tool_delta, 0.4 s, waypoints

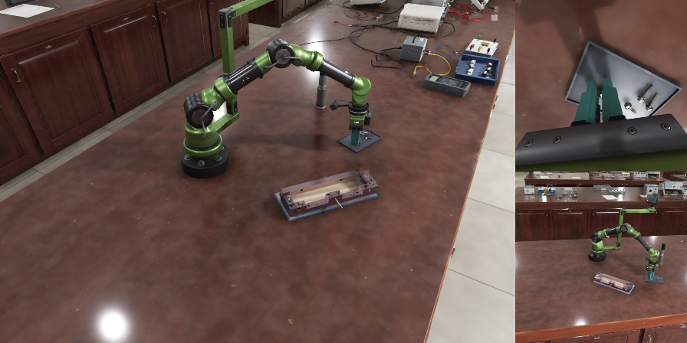R 346 796 1148, 5 100 -1, 27 0 96, 11. Camera 1572, -1 63 77, 100 2 0

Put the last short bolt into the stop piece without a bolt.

R485475437484500520489
